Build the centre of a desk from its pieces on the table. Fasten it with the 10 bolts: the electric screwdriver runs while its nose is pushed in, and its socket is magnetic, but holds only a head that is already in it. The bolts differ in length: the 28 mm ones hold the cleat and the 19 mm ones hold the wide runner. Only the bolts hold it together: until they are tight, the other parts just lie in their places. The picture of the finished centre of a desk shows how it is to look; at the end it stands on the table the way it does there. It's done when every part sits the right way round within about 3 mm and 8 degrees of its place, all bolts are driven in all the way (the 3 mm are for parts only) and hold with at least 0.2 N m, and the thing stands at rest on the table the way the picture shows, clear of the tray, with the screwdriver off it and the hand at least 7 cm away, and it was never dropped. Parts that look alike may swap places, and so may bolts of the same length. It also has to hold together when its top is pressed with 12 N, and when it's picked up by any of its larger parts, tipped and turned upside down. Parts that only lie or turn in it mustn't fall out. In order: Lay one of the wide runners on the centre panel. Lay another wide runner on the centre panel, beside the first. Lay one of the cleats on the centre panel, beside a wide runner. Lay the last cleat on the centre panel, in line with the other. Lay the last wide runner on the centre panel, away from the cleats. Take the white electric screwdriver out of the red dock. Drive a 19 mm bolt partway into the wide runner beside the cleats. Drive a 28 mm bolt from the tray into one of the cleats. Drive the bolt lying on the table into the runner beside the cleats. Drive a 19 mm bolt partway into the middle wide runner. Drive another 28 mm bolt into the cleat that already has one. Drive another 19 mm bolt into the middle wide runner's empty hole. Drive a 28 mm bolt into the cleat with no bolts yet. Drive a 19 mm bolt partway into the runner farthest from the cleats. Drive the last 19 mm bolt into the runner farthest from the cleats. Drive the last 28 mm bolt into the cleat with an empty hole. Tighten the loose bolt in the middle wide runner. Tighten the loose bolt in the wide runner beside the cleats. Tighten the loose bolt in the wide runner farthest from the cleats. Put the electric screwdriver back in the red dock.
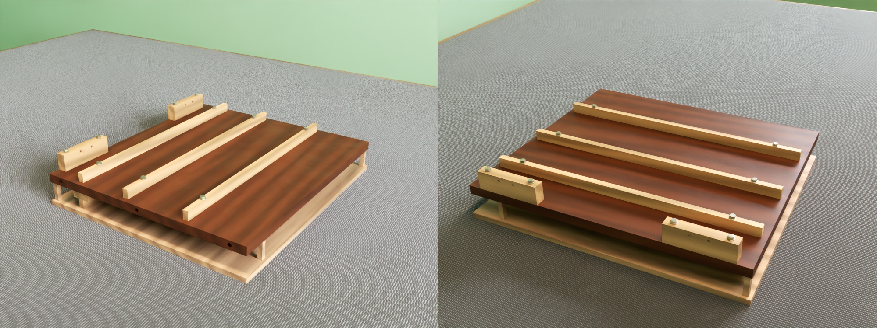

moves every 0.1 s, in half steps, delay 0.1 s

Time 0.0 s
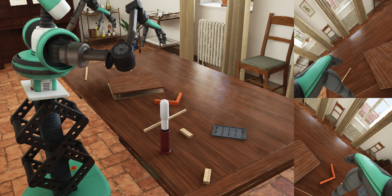C524 R500592628500600500587500550096t515488623i521606624m504606625r487607622l472604602e470584542 L427587727500600500414500450096t515512623i521394624m504394625r487393622l472396602e352602727

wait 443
Li498500500m500512501r500507501l500501500
Li496500500m500543488r500533498l502518507
Li495500500m501558464r502561474l505549500
Lm502542455r502553453l507562474
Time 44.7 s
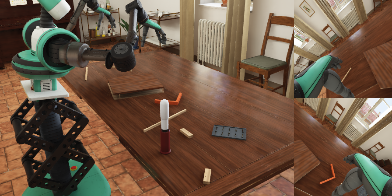C524 R500592628500600500587500550096t515488623i521606624m504606625r487607622l472604602e470584542 L427587727500600500414500450087t515512623i518395624m504426619r487418621l473408607e352602727

Li498500500m502518467r504528453l505541454
Lr502506474l503514463
Lm500502493r500501492
Lr500500495l501499493
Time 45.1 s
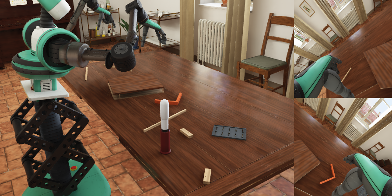C524 R500592628500600500587500550096t515488623i521606624m504606625r487607622l472604602e470584542 L427587727500600500414500450072t515512623i515395624m506456578r490460570l479462565e352602727

Lm500500497
Lr500500498l500500498
Ri501500500r500487501l500497502 Lr500500499l500500499
Ri502500500m501500500r500460494l502476507
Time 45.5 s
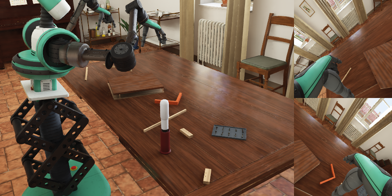C524 R500592628500600500587500550096t515488623i521606624m504606625r487606622l472604602e470584542 L427587727500600500414500450072t515512623i515394624m506457574r490460567l479461560e352602727

Ri502500500m502500500r502440468l506444494
Rr503451451l507440465
Rr503478455l504465454
Rl501493468
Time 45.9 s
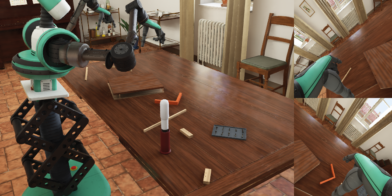C524 R500592628500600500587500550096t515488623i523605624m506606625r490541582l479540583e470584542 L427587727500600500414500450072t515512623i515394624m506457574r490460566l479461560e352602727

Rl500501487
Rr500500497l501500495
Rl501500497
hold
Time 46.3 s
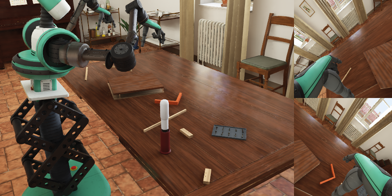C524 R500592628500600500587500550096t515488623i523606624m506606625r490540567l479539561e470584542 L427587727500600500414500450072t515512623i515394624m506457574r490460566l479461560e352602727

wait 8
R497504503503500503500
R491512507509502510500e497502490
R479526516518502521500e494504481
R467536522527506533500e490506473
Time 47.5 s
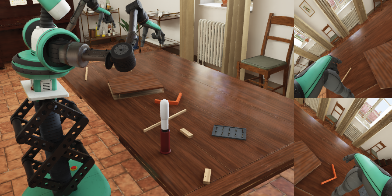C524 R499593629497600503587502550096t515488623i523606624m506606625r490540566l479539560e470585541 L427587727500600500414500450072t515512623i515394624m506457574r490460566l479461560e352602727

R454544528534510546500e487510466
R444544531542518560500e483510458
R438538531548526574500e479510452
R439524527551536590500e475510446
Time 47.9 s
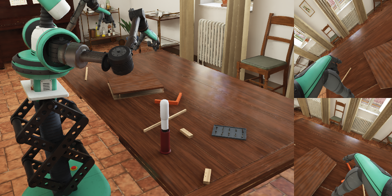C524 R489601636467591527587518545096t515488623i523606624m506606625r490540566l479539560e467586534 L427587727500600500414500450072t515512623i515394624m506457574r490460566l479461560e352602727

R448506522551546601500e469506444
R467494516548556609500e465504443
R492484506546564614500
R521484495542570619500e462500446 L498500499
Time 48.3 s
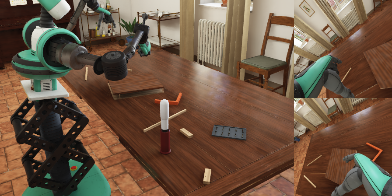C524 R477602643437537568572562533096t515488623i523606624m506606625r490540566l479539560e461588523 L427587727500600500414500450072t515512623i515394624m506457574r490460566l479461560e352602727

R547488481537570615500
R566496468534568608500
R572510458529564597500
R569518455523558585500
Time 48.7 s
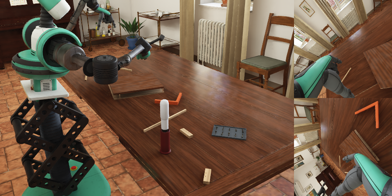C524 R487597640477473594520593531096t515488623i523606624m506606625r490540566l479539560e454588513 L427587727500600500414500450072t515512623i515394624m506457574r490460566l479461560e352602727

R558522455518548568500
R545520463513536547500
R528516476507522528500
R510506491504510512500
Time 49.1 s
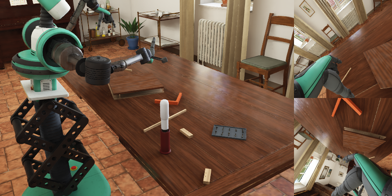C524 R502601631528462588485589543096t515488623i523606624m506606625r490540566l479539560e448586507 L427587727500600500414500450072t515512623i515394624m506457574r490460566l479461560e352602727

R501502496
hold
hold
hold
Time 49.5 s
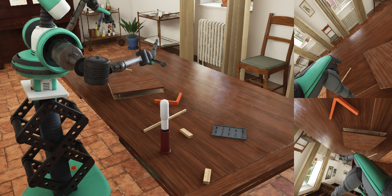C524 R503602630534462586483587546096t515488623i523606624m506606625r490540566l479539560e447586506 L427587727500600500414500450072t515512623i515394624m506457574r490460566l479461560e352602727

hold
R502496501501500503500
R508494501505504510500
R516488502510510519500
R525484501517516529500
R535482498521520542500
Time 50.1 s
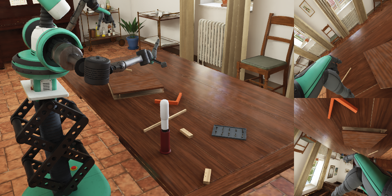C524 R505601630539461583478584549096t515488623i523606624m506606625r490540566l479539560e448586507 L427587727500600500414500450072t515512623i515394624m506457574r490460566l479461560e352602727

R544484495526524552500
R551484493532530560500
R556490490537532570500
R557498489540534578500
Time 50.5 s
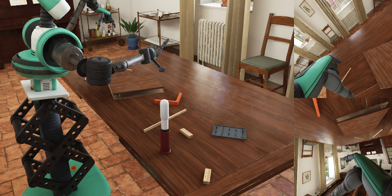C524 R515597628566466567462562569096t515488623i523606624m506606625r490540566l479539560e450588509 L427587727500600500414500450072t515512623i515394624m506457574r490460566l479461560e352602727

R556506486542536585500
R552516487544536592500e514502515
R543526488544536596500
R531540490544536598500
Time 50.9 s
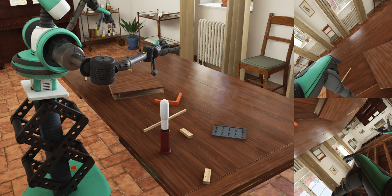C524 R528600625591500541459510591096t515488623i523606624m506606625r490540566l479539560e452588511 L427587727500600500414500450072t515512623i515394624m506457574r490460566l479461560e352602727

R521544495543538600500
R512550496537544605500
R501550498528548601500
R487548500516546593500
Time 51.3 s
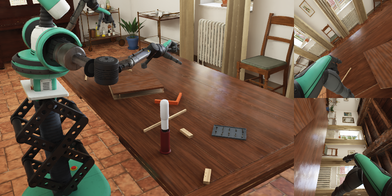C524 R533611623578558524498463593096t515488623i523606624m506606625r490540566l479539560e456590516 L427587727500600500414500450072t515512623i515394624m506457574r490460566l479461560e352602727

R475542504507544581500e525498532
R469534504501542568500
R467528503497538556500
R467522503495534549500
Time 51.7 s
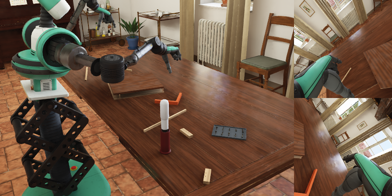C524 R527622623536592511549471582096t515488623i523606624m506606625r490540566l479539560e461590522 L427587727500600500414500450072t515512623i515394624m506457574r490460566l479461560e352602727

R468514501494530540500
R472508501493524531500
R479506499494518523500
R485504501497512516500
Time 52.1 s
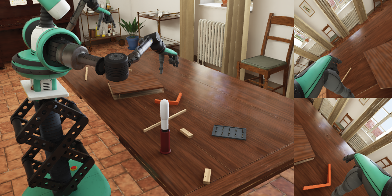C524 R520626623508600502572493569096t515488623i523606624m506606625r490540566l479539560e464590528 L427587727500600500414500450072t515512623i515394624m506457574r490460566l479461559e352602727

R492500499
R496498501499502502500
hold
R500500500
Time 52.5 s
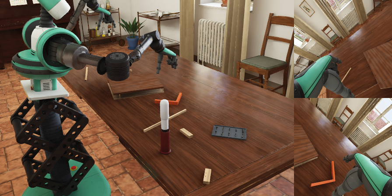C524 R517627623501600501576499565096t515488623i523606624m506606625r490540566l479539560e465590529 L427587727500600500414500450072t515512623i515394624m506457574r490460566l479461560e352602727

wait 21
Ri500498501
Rt500506501i500491501m500494500 L497504501t500494502i500505502
Rt500511501i500486501m500488500 L492512506500502500500t500489502i500511502e476500502
Rt500512501i500488500m500488500 L483524511500504500500t500489501i500511501e445494506
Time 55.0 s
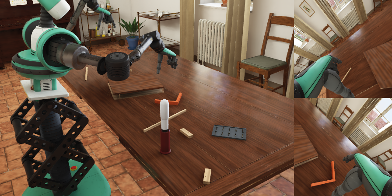C524 R517627623501600500576499565096t515489623i523602625m506605625r490540566l479539560e465590529 L427587727500600500414500450070t515511623i515396624m506457574r490460566l479461559e352602727

R498498499t500513500i501490500m500488500 L476540519500504500500t500490499i500512496e415486506
Rt500512500i501489500m500488500 L468552525500506500500t500492495i500510491e400488500
Rt500513500i500489500m500488500 L458558528498508499500t500490490i500512484
Rt500512500i500489500m500488500 L456560529500508500500t501488483i501511486
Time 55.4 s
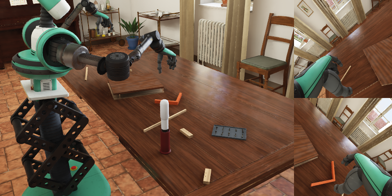C524 R517627623501600500576499565066t515506624i524585626m506588625r490540566l479539560e465590529 L422595731500600500412500452046t515496623i515414621m506457574r490460566l479461559e336600727

Rt500511500i500488500m500488500 L457562531500508500500t501490487i501510492e429528473
Rt500510500i500489500m500488500 L458566529500510500500t500489492i501510498
Rt500509500i500494500m501495500 L458568529500510500500t500490498i500505500
Rt500503500i500497500m501495500 L458566529500508500500t500495499i501505500
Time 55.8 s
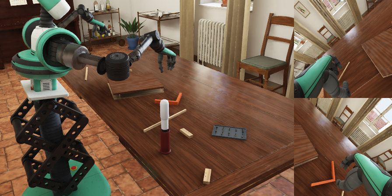C524 R517626623501600501576499565036t515520624i524570626m506572625r490540566l479539560e465590529 L413608737501600500409500459025t516482607i517428608m506457574r490460566l479461559e320606722

Rt500503500m500497500 L456566527499508502500i500503500
Rt500503499i500497499m500497499 L455568526501508503500
R501498498t501513497i499493498m499494498r500500498l500500498 L454572528501508503500t500498500
Rt500501500i500501500m500500501r499500500l499500500 L453574532499508502500t501496500i500501500
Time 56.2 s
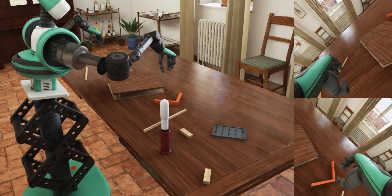C524 R517627623501600500576499565027t515525624i524567625m506567625r490540566l479539560e465590529 L404622743501600500407501464017t516477606i517433608m506457574r490460566l479461559e315620712

Ri500503501m500502501r500500501l500500501 L453576532499510502500t501498499i501504498
Rl500500501 L452580534500510500500t501494498i502508497m500500497r500500498l500500498
Rm500501500 L452582534502510501500t501490496i502511495r500500497
L450580533502510501500t500500501i499497502m500500501r500500501l500500501
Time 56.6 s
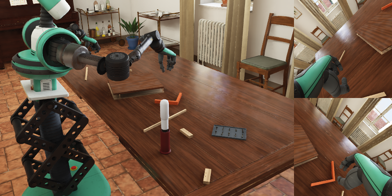C524 R517626622501600501576499565025t515527624i524567626m506567625r490540566l479539560e465590529 L394639750501600499404500471011t517473606i518437606m506457573r490460566l479461559e310628702

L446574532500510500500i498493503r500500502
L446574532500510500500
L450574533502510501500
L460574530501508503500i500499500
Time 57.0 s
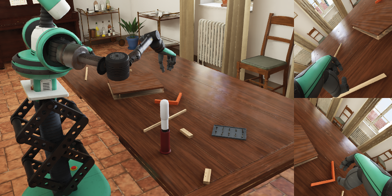C524 R517626622501600501576499565026t515527624i524567626m506568625r490540566l479539560e465590529 L383655757501600499402501478012t517472606i517434608m506457574r490460566l479461560e306632695

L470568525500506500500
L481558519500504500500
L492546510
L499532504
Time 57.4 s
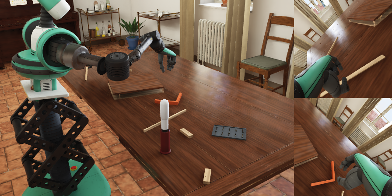C524 R517626623501600500576499565026t515527624i524567626m506568625r490540566l479539560e465590529 L376670762501600499401500483013t517473607i517433608m506457574r490460566l479461560e306633693

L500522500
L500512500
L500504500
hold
